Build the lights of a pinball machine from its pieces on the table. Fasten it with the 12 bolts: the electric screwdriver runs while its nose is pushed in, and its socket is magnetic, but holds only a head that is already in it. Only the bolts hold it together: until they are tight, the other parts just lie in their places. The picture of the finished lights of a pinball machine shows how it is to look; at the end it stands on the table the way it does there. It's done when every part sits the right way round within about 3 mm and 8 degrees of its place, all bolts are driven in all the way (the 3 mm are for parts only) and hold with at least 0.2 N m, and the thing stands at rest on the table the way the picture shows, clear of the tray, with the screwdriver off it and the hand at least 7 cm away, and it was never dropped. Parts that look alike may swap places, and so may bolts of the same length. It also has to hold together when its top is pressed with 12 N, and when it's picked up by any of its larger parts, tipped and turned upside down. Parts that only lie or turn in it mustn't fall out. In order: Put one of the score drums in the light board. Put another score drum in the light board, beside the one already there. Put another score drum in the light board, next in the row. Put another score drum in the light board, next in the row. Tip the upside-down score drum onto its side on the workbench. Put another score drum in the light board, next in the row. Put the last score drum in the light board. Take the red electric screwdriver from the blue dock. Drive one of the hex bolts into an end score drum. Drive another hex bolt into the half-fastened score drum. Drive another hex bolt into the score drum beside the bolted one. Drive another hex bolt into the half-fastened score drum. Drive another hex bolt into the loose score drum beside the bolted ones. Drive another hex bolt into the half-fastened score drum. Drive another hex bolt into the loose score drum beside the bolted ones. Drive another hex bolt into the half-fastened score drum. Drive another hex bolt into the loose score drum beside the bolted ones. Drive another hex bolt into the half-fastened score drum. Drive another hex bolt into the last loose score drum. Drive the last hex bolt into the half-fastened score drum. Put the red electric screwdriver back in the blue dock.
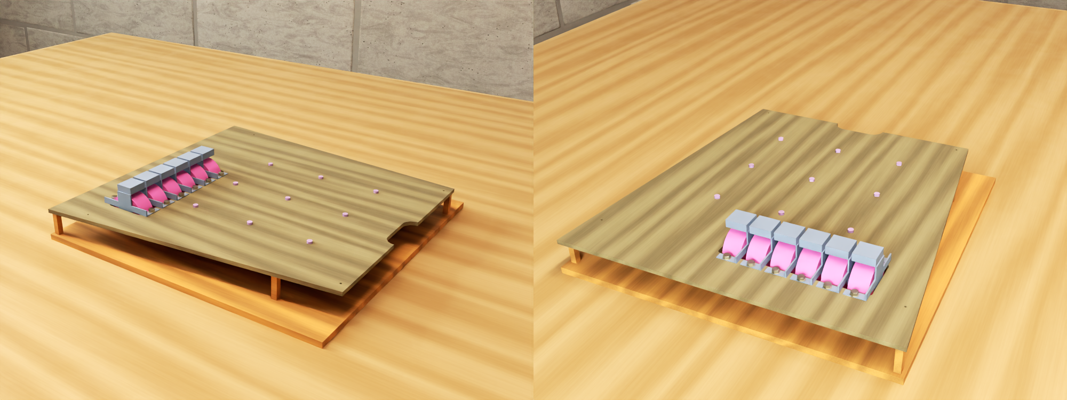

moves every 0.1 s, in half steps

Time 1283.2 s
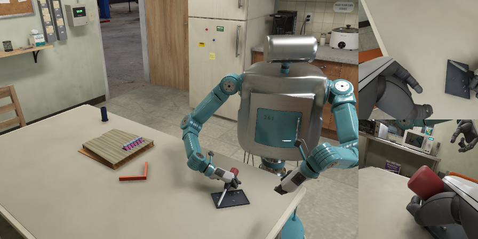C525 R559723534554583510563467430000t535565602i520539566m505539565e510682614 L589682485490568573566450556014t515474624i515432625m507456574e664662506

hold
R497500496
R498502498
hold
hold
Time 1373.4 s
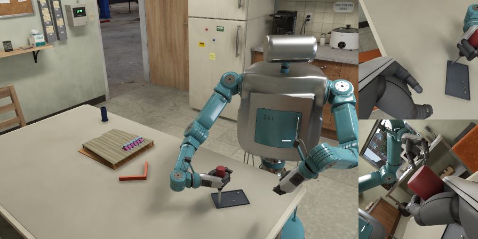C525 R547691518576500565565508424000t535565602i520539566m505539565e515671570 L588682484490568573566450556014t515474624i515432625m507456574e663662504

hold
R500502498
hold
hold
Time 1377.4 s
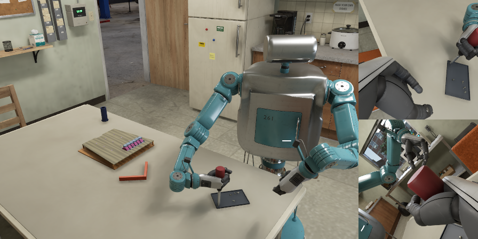C525 R547691518576501565565508424000t535565602i520539566m506539565e515670569 L588682484490568573566450556014t515474624i515432625m507456574e663662504

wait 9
Rm499508492
hold
hold
R500500498
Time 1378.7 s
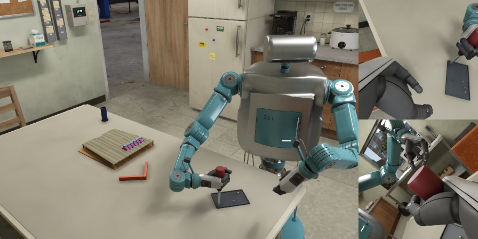C525 R547691518576501565565508424000t535565602i520539566m505539565e515670569 L588682484490568573566450556014t515474624i515432625m507456574e663662504

R499502494m500508492
R499502492
R497502492
R495502493
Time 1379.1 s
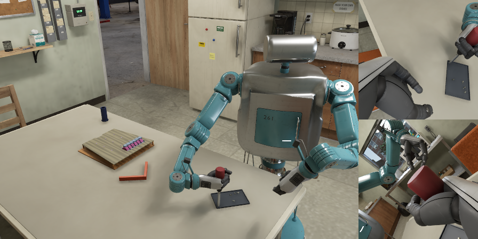C525 R546691516576501565565508424000t535565602i520539566m505539565e516669567 L588682484490568573566450556014t515474624i515432625m507456574e663662504

R495500497
R496502501m501508492
R498502502
R501500504
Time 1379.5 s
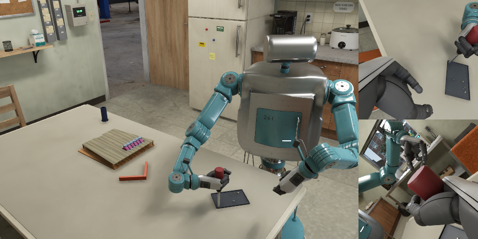C525 R546691516576501565565508424000t535565602i520539566m506539565e516669566 L588682484490568573566450556014t515474624i515432625m507456574e663662504

Rt499501499
hold
R498496500
R500492502498500502500
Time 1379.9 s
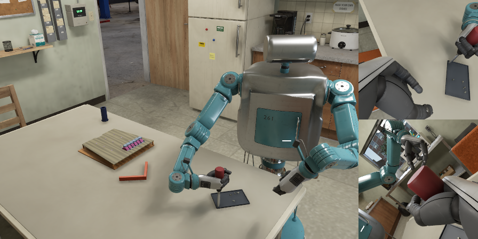C525 R546690517576501565565508425000t535565602i520539566m506539565e516669567 L588682484490568573566450556014t515474624i515432625m507456574e663662504

R506494513491502506500
R514500524480502512500i501508491m500508492e469516554
R522512533472502517500
R524518534469504519500
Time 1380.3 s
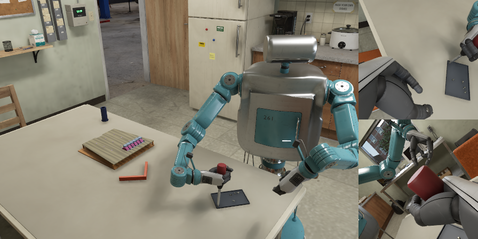C525 R549692521576514564564503423000t535565602i520539566m506539565e511672576 L588682484490568573566450556014t515474624i515432625m507456574e663662504

R524522534469504519500
R524526532467504520500
R523528529467502520500
R523530527469502519500
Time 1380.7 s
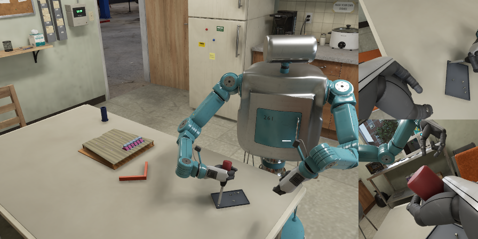C525 R554698528573540556562495422000t534565602i520539566m506539565e507675589 L588682484490568573566450556014t515474624i515432625m507456574e663662504

R520532525469504519500
R518534523467504520500
R516536524467504520500
R516536522469504519500e492500548
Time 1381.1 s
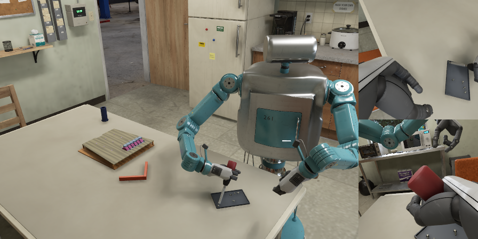C525 R558707532567561542562486423000t534565602i520539566m506539565e505677600 L588682484490568573566450556014t515474624i515432625m507456574e663662504

R513538518469502519500
R511540516467502520500
R510542512467504520500
R510540510469504519500m499508492
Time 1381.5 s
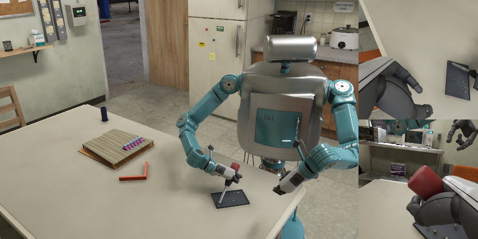C525 R560716535557578524563477426000t534565602i520539566m506539565e505677609 L588682484490568573566450556014t515474624i515432625m507456574e663662504

R505532505476502514500
R502522502485500509500i502509492
R500512500493500505500t500501500
R500506500
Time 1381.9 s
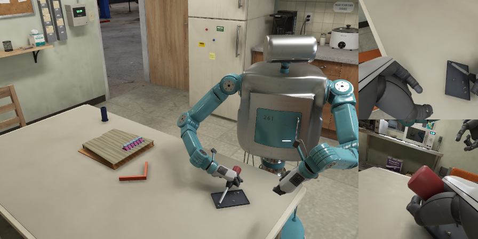C525 R561722535551585514564473428000t535565602i520539566m505539565e506678613 L588682484490568573566450556014t515474624i515432625m507456574e663662504

Rm500508492
Rm501508492
hold
hold
